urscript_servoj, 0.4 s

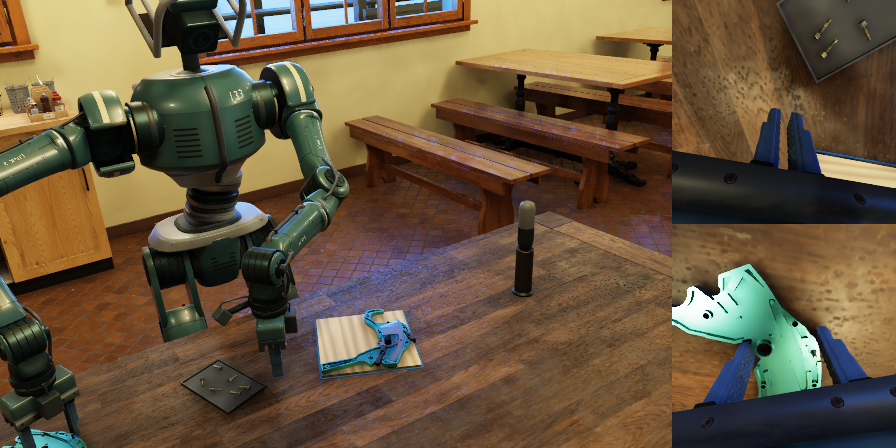R joints 80 68 -120 85 -92 50 -4, 402 -456 14, 0 -1 -100, -39 92 -1, 64. L joints 60 -10 -68 47 51 -88 -62, 511 -69 72, 0 0 -100, -91 41 1, 9. Torso joints 433. Base. Camera 1382 -381 740, -81 43 -39, 49 87 -7
servoj([1.3949, 1.1888, -2.1018, 1.4921, -1.6000, 0.8775, -0.0667]) # right
rq_move(107) # right
servoj([1.0479, -0.1708, -1.1853, 0.8278, 0.8893, -1.5404, -1.0870]) # left
rq_move(234) # left
set_torso([0.433])
set_base([0.000, 0.000, 0.0000])

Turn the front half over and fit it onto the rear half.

servoj([1.4421, 1.2295, -2.0861, 1.5415, -1.6127, 0.9369, -0.0615]) # right
rq_move(130) # right
servoj([1.0384, -0.1097, -1.1501, 0.8960, 0.9136, -1.5306, -1.1017]) # left
rq_move(233) # left
set_base([0.000, 0.000, 0.0001])
